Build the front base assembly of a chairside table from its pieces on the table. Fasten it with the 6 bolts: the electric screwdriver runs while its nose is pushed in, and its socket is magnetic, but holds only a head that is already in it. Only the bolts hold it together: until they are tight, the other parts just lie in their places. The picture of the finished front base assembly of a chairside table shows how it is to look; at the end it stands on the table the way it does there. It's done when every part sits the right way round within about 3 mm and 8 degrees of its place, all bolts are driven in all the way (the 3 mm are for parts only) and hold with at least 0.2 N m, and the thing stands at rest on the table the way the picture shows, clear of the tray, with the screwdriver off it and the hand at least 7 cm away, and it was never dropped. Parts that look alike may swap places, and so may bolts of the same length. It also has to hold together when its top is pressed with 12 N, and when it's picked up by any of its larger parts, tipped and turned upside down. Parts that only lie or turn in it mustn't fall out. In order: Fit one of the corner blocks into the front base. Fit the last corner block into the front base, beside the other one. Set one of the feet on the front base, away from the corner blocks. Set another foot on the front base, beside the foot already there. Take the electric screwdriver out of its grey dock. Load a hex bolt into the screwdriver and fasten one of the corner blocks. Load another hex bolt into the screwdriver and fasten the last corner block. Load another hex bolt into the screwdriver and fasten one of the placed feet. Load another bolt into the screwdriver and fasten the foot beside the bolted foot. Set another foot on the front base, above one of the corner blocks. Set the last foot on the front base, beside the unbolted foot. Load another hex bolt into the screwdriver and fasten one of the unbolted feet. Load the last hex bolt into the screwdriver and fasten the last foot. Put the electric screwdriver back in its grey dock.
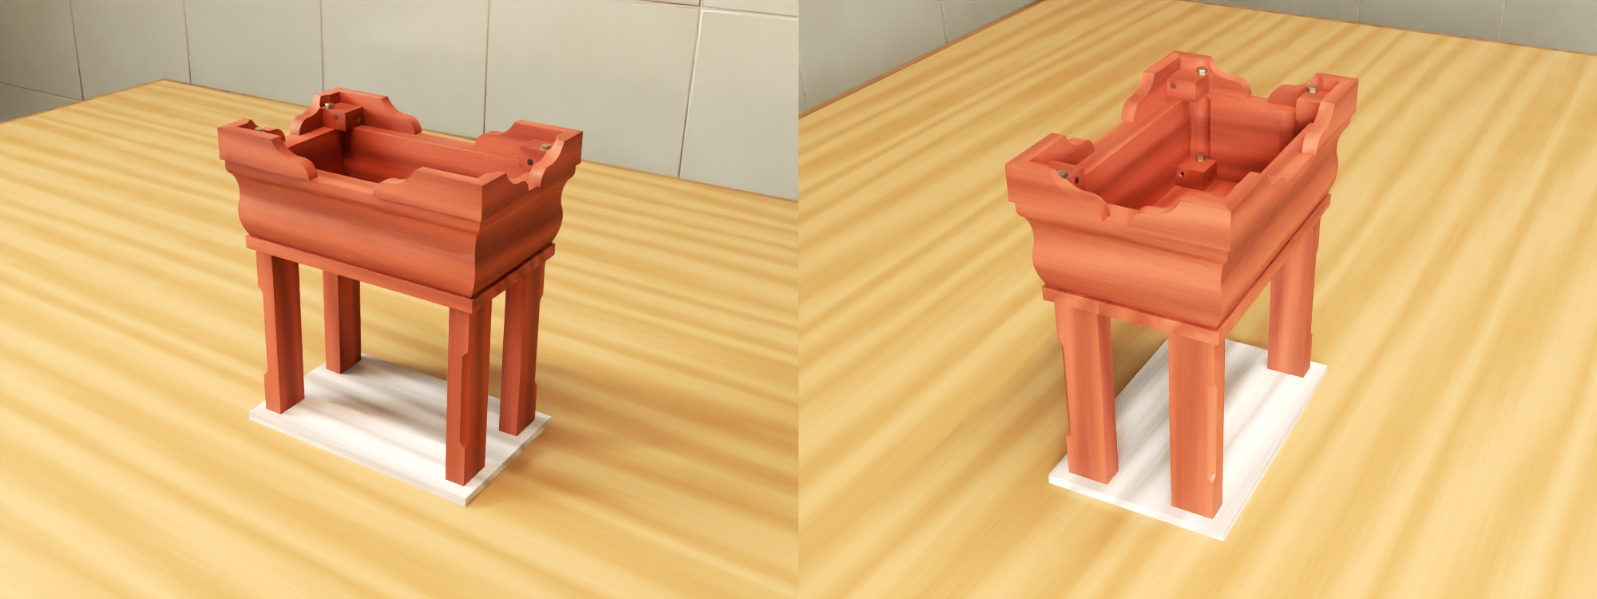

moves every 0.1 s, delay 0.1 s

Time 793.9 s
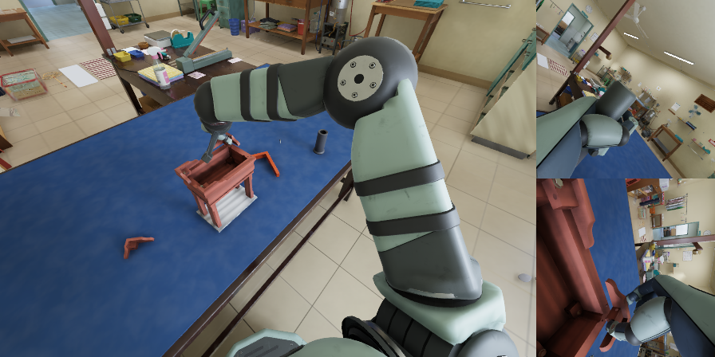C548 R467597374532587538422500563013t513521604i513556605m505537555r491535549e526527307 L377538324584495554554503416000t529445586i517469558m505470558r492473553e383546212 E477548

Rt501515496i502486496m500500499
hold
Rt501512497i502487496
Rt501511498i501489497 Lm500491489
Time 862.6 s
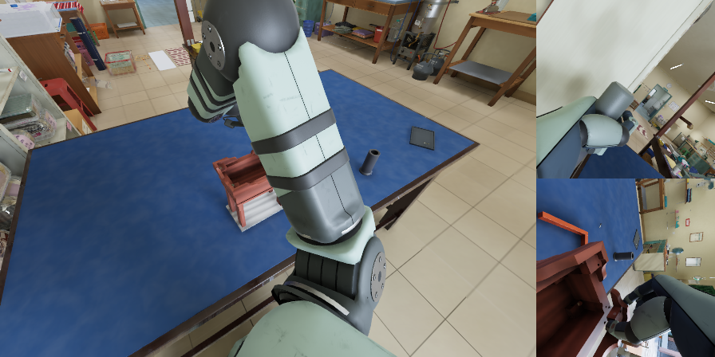C548 R510598356527587459583501556013t513521605i512556606m506537556r492535549e496516310 L346537238539495592592503462000t529445585i517467556m505468555r492470551e413547149 E443548

Rt500504499i501496499r500500501
Rm500500502r500499502
Ri500497499
Rt500506499i500495499 Lt499498499i501494492
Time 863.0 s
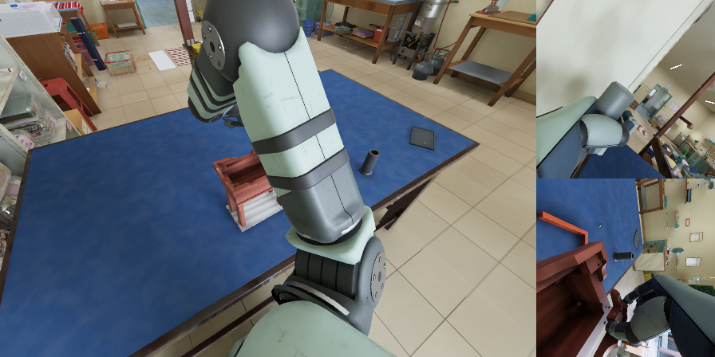C548 R510598356527587459583501556014t513521605i513557605m506537557r492535551e496516310 L346537238539495592592503462000t529445585i517467556m505468555r492470551e413547149 E443548

Rt501508498i501492498
Rt501512497i502489497m500500498r500501498
Rt501511497
Rt501512497i502488497m500500498
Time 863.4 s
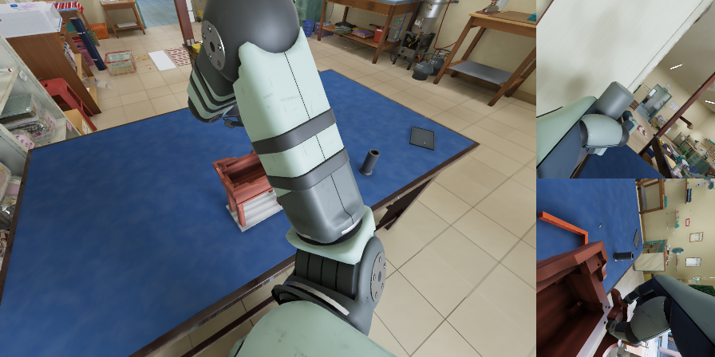C548 R510598356527587459583501556013t513522604i513557605m506537556r492535550e496516310 L346537238539495592592503462000t529445585i517467556m505468555r492470551e413547149 E443548

Rt501513497i502487497m500500498r500501498 Lt500498499
Ri502486496m500500498
Rr500501498
Rt501511497i501488497m500501499
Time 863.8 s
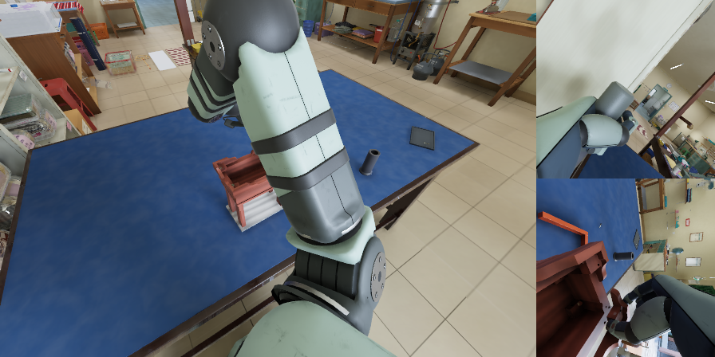C548 R510598356527587459583501556013t513522604i513556605m506537554r492536548e496516310 L346537238539495592592503462000t529445586i517467556m505468555r492470551e413547149 E443548

R502502500499499499500t501510497i501490497
R502503501499499498500t501509498
R502503501499499498500t500508498i501491498
R502503500499499498500t500510498i501490498 Lm500493493
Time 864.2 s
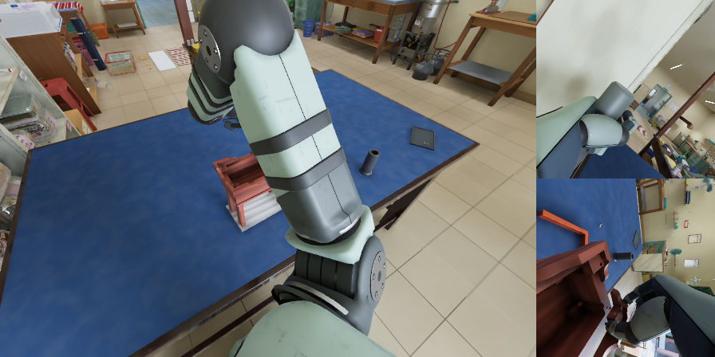C548 R510599356529586458583499556014t513521604i513556605m506538553r492536547e495517311 L346537238539495592592503462000t529445586i517467556m505468555r492470551e413547149 E443548

R502502500499499498500t501512497i502488497
R502502501499499499500
R502502501499499499500t501510498i501490497
R502503500t500509498i500491498 Lr500492494
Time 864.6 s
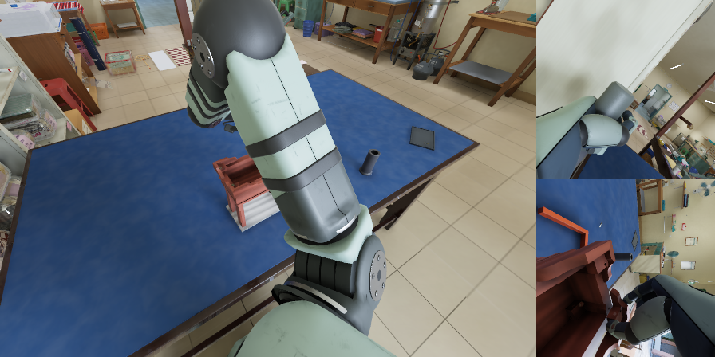C548 R511600356532584457582498558013t513521604i514556606m506538553r492536547e493518311 L346537238539495592592503462000t529445586i517467556m505468556r492470551e413547149 E443548

R501503500499500500500t500508498i500492498
R501503500499500500500 Lt499498499m500493492
R502503500t500507499i501493499m500499501r500499501
hold
